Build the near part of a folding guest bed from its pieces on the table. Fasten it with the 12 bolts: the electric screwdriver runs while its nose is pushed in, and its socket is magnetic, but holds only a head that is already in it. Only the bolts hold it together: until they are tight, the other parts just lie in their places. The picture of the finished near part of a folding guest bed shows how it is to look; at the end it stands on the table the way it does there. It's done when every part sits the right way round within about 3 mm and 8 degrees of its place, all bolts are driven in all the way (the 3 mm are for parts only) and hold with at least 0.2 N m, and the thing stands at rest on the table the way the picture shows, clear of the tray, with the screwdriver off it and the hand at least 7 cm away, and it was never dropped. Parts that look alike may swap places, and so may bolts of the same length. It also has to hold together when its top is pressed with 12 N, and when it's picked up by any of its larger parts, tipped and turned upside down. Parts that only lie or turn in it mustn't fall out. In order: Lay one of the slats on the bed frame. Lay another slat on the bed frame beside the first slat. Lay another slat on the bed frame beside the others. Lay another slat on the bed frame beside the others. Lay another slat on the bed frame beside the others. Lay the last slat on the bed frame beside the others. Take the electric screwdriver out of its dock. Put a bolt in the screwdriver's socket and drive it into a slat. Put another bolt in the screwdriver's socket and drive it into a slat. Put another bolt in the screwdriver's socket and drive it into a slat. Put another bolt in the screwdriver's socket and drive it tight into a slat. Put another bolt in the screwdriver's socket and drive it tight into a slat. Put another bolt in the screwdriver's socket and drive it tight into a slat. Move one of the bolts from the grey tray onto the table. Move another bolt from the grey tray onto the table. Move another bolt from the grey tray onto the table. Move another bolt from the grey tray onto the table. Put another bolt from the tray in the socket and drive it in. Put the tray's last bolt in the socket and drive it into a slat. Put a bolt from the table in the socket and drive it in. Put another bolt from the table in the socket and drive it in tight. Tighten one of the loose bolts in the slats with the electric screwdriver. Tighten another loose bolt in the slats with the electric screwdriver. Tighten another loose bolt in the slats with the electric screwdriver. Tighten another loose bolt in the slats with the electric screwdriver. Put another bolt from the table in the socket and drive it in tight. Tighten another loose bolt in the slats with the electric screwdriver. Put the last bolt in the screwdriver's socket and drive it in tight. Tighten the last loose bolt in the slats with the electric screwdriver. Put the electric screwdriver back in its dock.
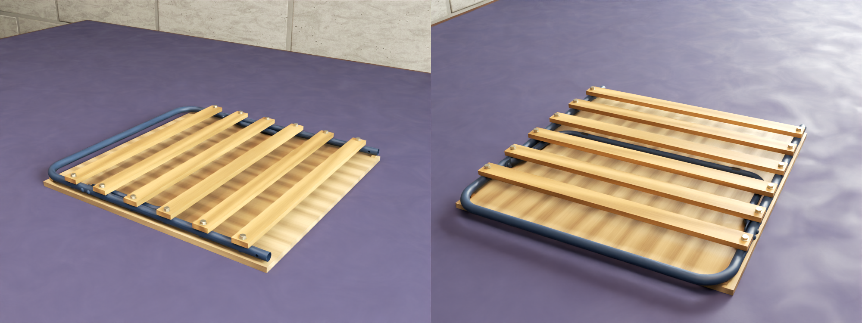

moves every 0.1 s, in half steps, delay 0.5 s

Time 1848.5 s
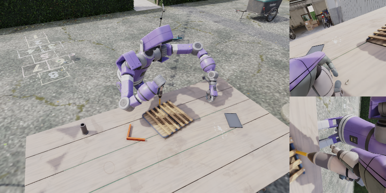C540 R536717536567563539437522574000t571592579i521534581m505536571r488543547e464721489 L629758540470595491472500596004t518467606i518439608m506456575r490460566e612681630

hold
R499502498
R500498500
R500498500
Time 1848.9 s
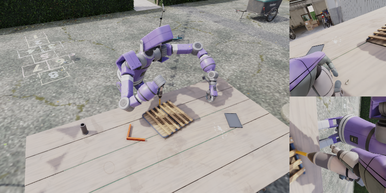C540 R536718536567564539437522574000t571592579i521534581m505536571r488543547e464721489 L629758540470595491472500596004t518467606i518439608m506456575r490460566e612681630

hold
hold
hold
hold
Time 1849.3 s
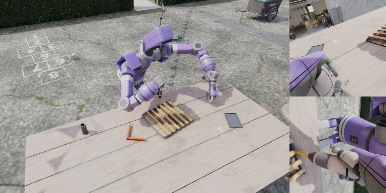C540 R536718536567564539437522574000t571592579i521534581m505536571r488543547e464721489 L629758540470595491472500596004t518467606i518439608m506456575r490460566e612681630

hold
R499500498
R499504498
R500506500
